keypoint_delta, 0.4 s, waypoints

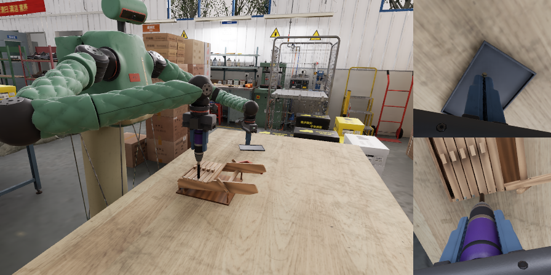R -20 288 820, 0 100 0, 92 0 -39, 34. L 258 445 1367, 0 100 0, -30 0 95, 2. Camera 1248, 1 29 96, 100 -3 0

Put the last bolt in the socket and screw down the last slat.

R500505500509501495490501503 L500500500501500496499500504
